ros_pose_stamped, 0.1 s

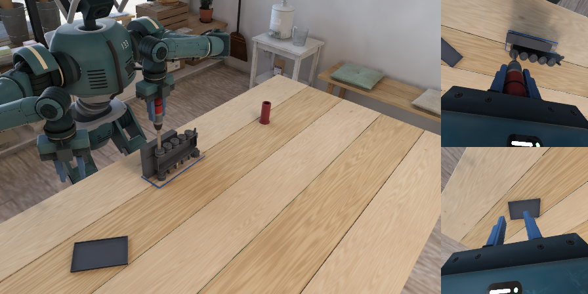R 398 -328 229, 0 0 -100, 50 86 0, 36. L 371 -22 267, -3 0 -100, -5 100 1, 31. Base. Camera 1121 -616 850, -51 62 -60, 75 66 4
right_pose: {position: {x: 0.3981, y: -0.3284, z: 0.2289}, orientation: {x: 0.260, y: 0.966, z: -0.001, w: 0.001}}
right_gripper: {position: 0.0361}
left_pose: {position: {x: 0.3710, y: -0.0225, z: 0.2666}, orientation: {x: 0.026, y: -1.000, z: -0.003, w: 0.014}}
left_gripper: {position: 0.0308}
base: {forward: 0.0000, left: 0.0000, turn_left: 0.000}

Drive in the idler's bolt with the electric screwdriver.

right_pose: {position: {x: 0.3983, y: -0.3283, z: 0.2289}, orientation: {x: 0.260, y: 0.966, z: -0.001, w: 0.000}}
left_pose: {position: {x: 0.3713, y: -0.0211, z: 0.2666}, orientation: {x: 0.026, y: -1.000, z: -0.002, w: 0.016}}
left_gripper: {position: 0.0000}
base: {forward: -0.0001, left: -0.0001, turn_left: 0.000}
